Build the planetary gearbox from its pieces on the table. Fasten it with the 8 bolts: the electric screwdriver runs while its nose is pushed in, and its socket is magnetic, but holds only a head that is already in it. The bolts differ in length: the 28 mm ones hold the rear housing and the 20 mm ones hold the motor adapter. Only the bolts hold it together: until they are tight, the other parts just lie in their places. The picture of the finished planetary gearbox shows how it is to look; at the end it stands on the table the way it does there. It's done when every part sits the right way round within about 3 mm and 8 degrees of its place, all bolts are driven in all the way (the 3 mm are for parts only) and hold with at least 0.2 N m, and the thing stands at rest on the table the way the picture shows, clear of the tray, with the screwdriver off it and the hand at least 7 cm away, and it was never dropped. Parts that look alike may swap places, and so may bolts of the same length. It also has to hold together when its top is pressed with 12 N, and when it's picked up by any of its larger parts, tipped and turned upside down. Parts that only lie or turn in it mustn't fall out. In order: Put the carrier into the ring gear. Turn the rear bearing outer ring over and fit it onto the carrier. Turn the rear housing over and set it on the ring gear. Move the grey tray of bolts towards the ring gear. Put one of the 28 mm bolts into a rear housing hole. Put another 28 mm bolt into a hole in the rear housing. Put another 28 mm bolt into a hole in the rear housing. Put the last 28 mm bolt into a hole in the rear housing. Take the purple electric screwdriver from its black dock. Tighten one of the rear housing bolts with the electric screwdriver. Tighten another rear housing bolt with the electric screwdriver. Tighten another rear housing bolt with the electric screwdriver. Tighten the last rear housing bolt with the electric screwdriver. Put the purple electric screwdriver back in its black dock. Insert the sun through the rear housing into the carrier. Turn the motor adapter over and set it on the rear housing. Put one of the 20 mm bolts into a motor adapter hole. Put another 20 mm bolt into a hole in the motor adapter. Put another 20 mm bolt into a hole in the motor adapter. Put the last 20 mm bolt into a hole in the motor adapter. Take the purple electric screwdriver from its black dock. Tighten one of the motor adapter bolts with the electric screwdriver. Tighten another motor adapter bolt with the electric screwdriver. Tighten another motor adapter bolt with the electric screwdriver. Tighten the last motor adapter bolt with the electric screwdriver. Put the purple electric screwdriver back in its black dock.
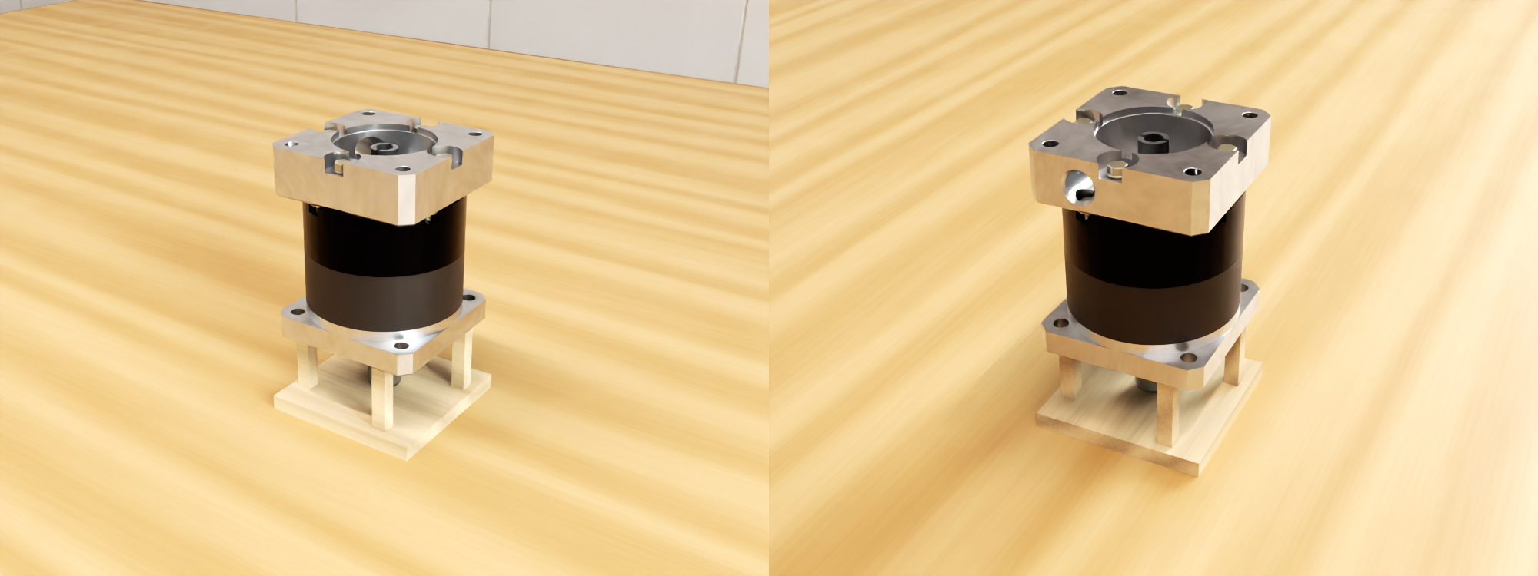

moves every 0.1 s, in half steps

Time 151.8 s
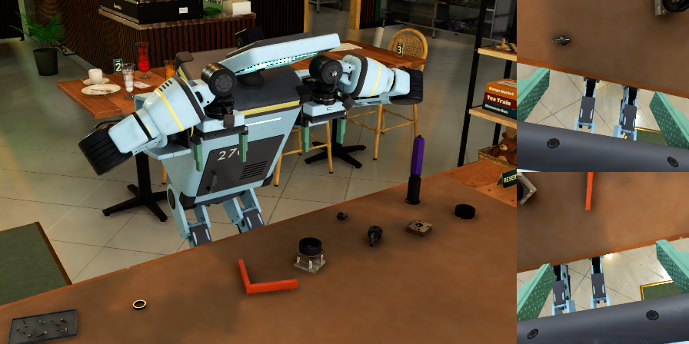C524 R475640582500600500414500449110e409620562 L543646630500600500414500449110e608613666

hold
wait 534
R500496500 L500496500
R500484500e499484502 L500484500
R499466502498500499500e497466505 L499468502498500499500e495488492
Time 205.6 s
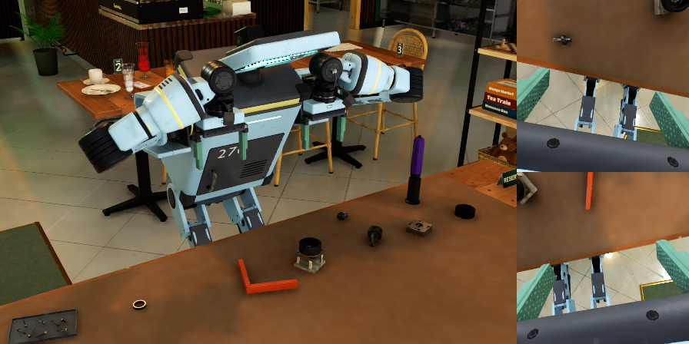C524 R475637582500600500414500449110e409619562 L543643630500600499414500448110e608612666

R499452502e496450507 L499452502
R499446502e496446510 L500446500
R500442500e496440510 L500440500
R500448500e496446510 L500448500
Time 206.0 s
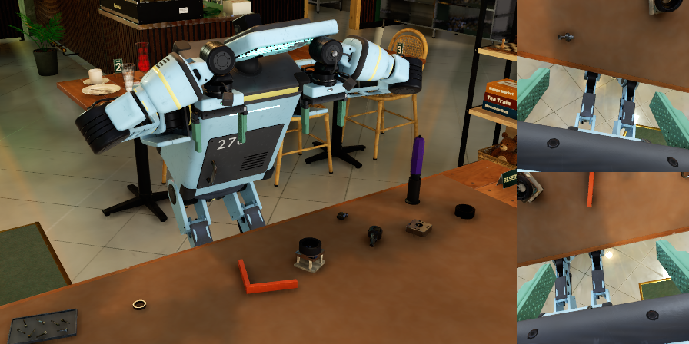C524 R474625583500600499414500449110e408608564 L543631631501600499414500449110e606605666

R500456500e498454508 L501456498e493468503
R501480498 L501482498
R502498497502500501500 L501498498502500501500
hold
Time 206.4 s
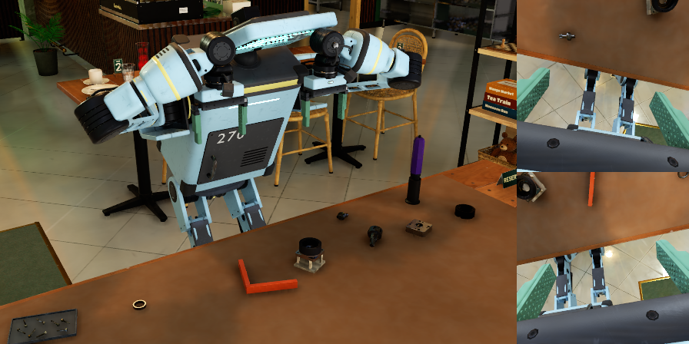C524 R475621582500600500414500449110e408602565 L543628630500600500414500448110e605601666

hold
hold
hold
hold
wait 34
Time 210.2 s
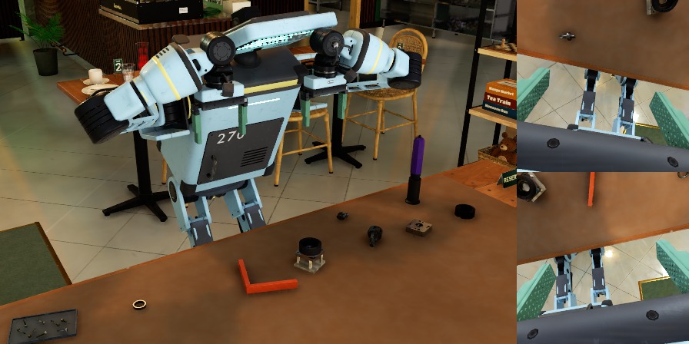C524 R475621582500600500414500449110e408602565 L543628630500600500414500449110e605601666

R499490502 L499490502
R499472502498500499500e497474505 L499474502
R499454502e494452510 L499456502498500499500
R498444503498500499500e492440514 L499444502
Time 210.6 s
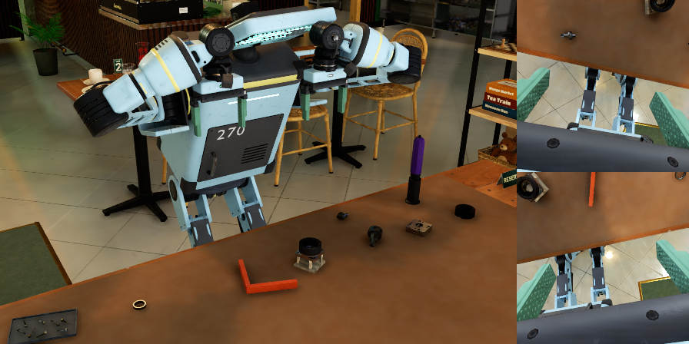C524 R474615583501600499414500449110e408596566 L543622631501600499414500449110e605595667

R499444502e493442515 L499444502498500499500e490460505
R500446500e495444516 L500446500e487466506
R501460498e495456516 L501460498502500501500e488468512
R501478498502500501500 L502478497
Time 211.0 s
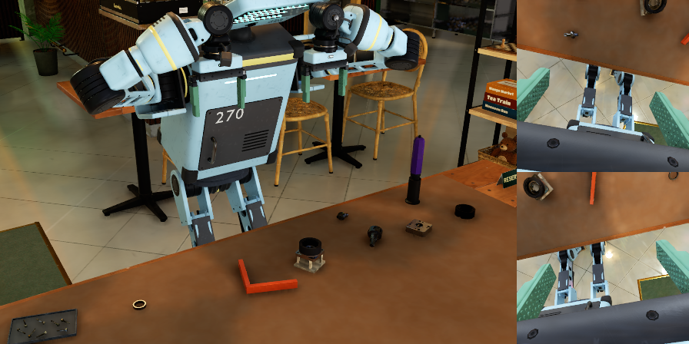C524 R474604583501600499414500449110e407585570 L543610631501600498414500448110e602586669

R502498497503500502500 L502498497503500502500
R502508497 L501506498
hold
hold
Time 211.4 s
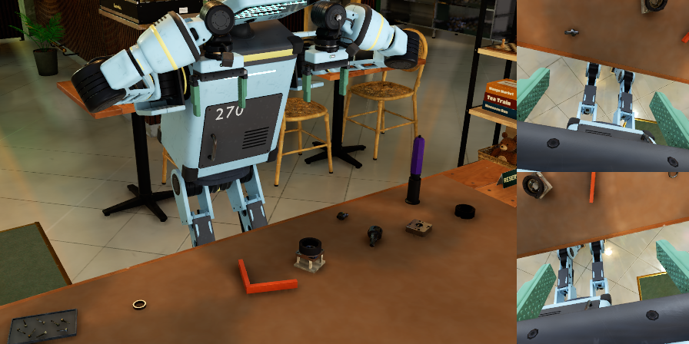C524 R475604582499600500414500449110e408585570 L543610630500600500414500448110e602586669

hold
L500500500
hold
hold
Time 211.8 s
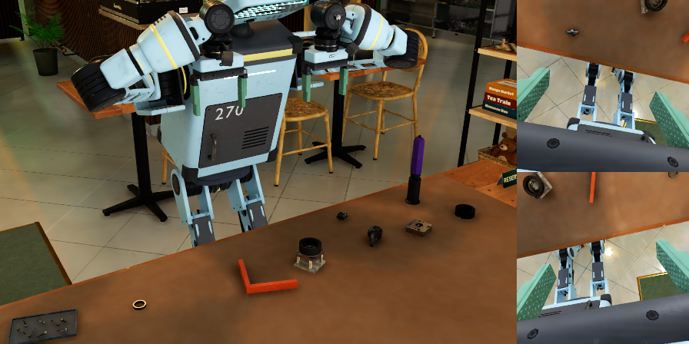C524 R475604582500600500414500449110e407585570 L543610630500600500414500448110e602586669

hold
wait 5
L500500500500500500460
L503506499500502500460
L508516495501506498460e503500507
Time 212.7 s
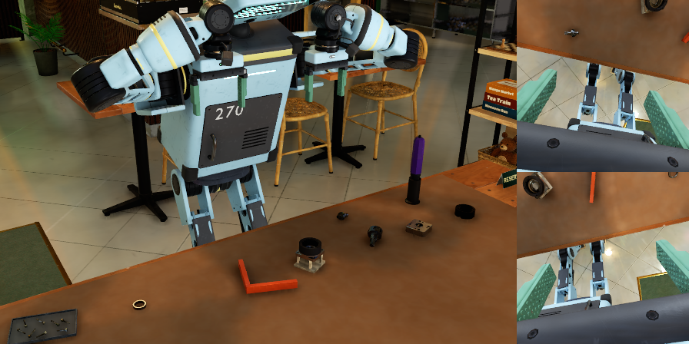C524 R475604582500600500414500449110e407584570 L543611630500600500414500449089e602587669

L512530491504510498460e507496511
L519546488505514499464e508494517
L527564483507520500500e511496521
L533570480508524498500e510488522
